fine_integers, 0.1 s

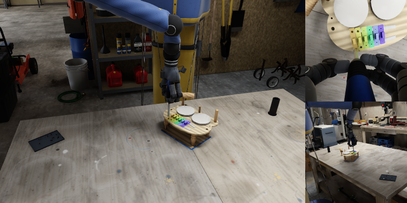R 609 129 200, 5 0 -100, 74 67 3, 14, tips 0 -21 158, 15 16 160, -15 16 160. Base. Camera 1640 344 793, -83 -24 -50, -28 96 0
60905,12871,20043,12534,28331,259,1441,0,-2060,15783,1517,1620,15973,-1517,1642,16030,0,0,0

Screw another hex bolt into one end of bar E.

61642,14117,20946,12590,28453,286,54,0,-352,14689,1517,26,15065,-1517,422,15480,2,11,5
